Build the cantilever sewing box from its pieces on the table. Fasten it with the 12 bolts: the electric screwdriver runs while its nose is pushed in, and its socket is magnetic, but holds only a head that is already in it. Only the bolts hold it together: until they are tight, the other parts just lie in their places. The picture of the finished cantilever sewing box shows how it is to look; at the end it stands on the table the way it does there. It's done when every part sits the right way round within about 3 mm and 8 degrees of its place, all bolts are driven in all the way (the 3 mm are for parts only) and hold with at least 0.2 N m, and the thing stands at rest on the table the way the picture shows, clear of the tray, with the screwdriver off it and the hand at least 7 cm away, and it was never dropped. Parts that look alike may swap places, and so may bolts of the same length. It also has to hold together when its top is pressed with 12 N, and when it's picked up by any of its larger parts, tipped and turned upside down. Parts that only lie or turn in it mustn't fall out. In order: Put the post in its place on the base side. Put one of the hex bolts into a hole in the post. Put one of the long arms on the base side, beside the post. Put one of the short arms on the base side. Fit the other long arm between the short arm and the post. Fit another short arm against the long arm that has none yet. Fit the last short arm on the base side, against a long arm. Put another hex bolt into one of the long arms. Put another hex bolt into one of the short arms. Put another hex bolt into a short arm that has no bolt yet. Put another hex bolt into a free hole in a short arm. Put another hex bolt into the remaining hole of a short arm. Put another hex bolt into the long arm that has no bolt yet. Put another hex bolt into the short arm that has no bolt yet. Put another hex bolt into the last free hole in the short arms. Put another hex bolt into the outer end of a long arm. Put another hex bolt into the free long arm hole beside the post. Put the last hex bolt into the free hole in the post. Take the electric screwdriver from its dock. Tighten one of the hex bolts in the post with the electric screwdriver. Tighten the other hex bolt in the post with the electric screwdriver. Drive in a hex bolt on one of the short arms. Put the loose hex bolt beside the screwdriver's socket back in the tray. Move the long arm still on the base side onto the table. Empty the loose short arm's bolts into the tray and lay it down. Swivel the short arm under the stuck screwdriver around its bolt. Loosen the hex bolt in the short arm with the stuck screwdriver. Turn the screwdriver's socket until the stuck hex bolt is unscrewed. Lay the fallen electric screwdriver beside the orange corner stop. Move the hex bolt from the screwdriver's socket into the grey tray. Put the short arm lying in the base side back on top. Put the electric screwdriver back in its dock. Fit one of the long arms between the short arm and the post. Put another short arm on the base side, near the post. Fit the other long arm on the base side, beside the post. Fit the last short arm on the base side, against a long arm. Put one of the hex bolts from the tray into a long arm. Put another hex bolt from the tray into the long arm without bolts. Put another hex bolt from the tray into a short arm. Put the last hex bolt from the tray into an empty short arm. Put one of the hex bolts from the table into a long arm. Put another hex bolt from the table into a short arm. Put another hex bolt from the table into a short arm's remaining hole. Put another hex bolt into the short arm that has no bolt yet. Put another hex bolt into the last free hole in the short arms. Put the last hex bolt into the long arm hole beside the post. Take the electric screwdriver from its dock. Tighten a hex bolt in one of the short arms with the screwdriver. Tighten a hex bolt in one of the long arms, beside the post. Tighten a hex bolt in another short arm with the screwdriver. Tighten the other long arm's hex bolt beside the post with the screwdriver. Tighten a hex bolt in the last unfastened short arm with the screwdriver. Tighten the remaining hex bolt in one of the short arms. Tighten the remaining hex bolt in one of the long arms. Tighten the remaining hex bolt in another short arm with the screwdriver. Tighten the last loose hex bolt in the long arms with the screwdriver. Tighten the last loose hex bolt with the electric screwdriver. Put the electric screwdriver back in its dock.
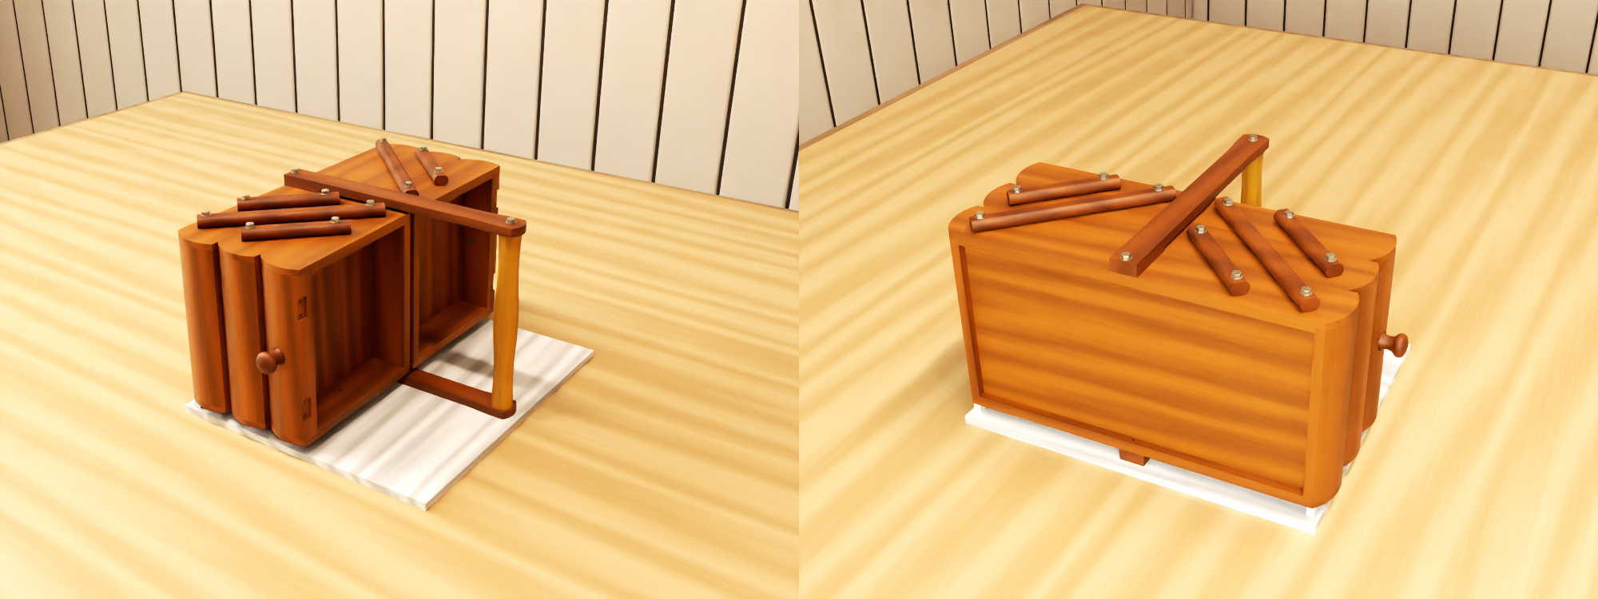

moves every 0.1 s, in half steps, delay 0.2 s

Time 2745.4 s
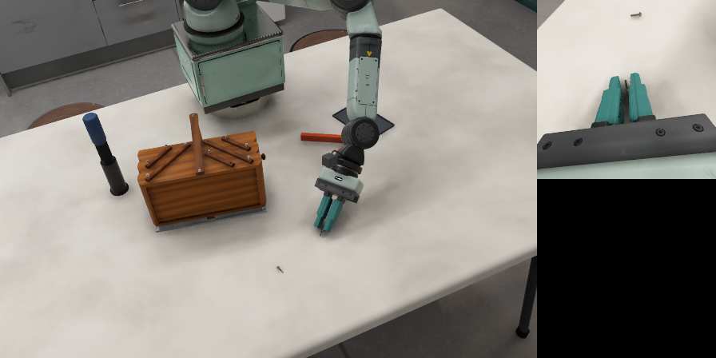C544 R512727440457557430415500552013e538639542

hold
hold
hold
hold
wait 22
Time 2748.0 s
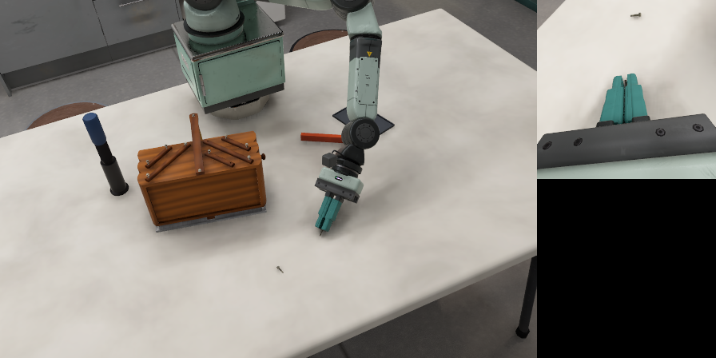C544 R512727440457557430415500552006e538639542

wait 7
R500502500
R500488500501500499500
R499472501501504499500
R486458508509522495500
R473452517515542489500
R467446520518554484500
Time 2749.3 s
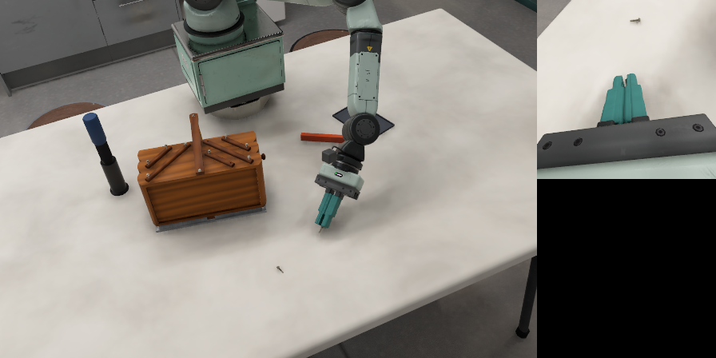C544 R511722441454560434418500558005e537631539

R467448523519560482500
R467448523519562479500
R468452524515562478500
R471452524512562478500
